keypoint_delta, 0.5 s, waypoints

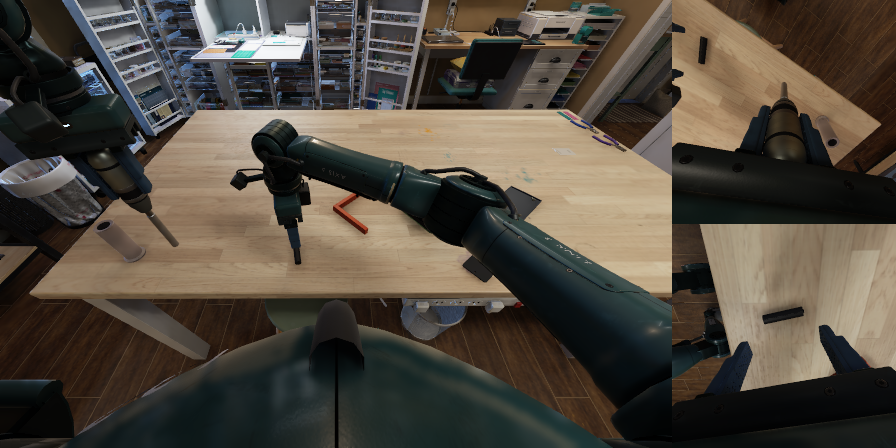R -97 409 356, 0 100 0, -21 0 98, 80. L -319 232 285, 1 100 0, -94 0 -34, 33. Base. Head 0 48. Camera 1270, 0 74 67, 100 0 0

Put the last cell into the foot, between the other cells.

R497549498 L500499500531500511469500489 B500500500 E500500
